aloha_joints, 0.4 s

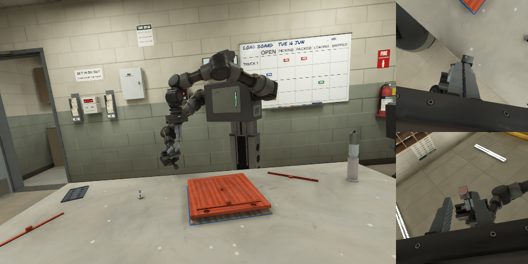R joints 39 34 -91 78 58 47 -104, 525 -115 177, 29 79 54, -94 34 1, 34. L joints 113 -14 -114 70 -69 31 65, 533 -65 252, -1 -1 -100, 94 -34 -1, 2. Torso joints 729. Base. Camera 1219 662 428, -75 -64 -16, -64 77 -9
[1.969, -0.236, -1.992, 1.228, -1.197, 0.548, 1.141, 0.02, 0.682, 0.595, -1.588, 1.359, 1.008, 0.822, -1.809, 0.31, 0.729, 0.000, 0.000, 0.000]

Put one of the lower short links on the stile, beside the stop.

[1.971, -0.266, -1.998, 1.197, -1.198, 0.564, 1.125, 0.00, 0.671, 0.616, -1.584, 1.375, 1.020, 0.818, -1.813, 0.31, 0.729, 0.000, 0.000, -0.025]
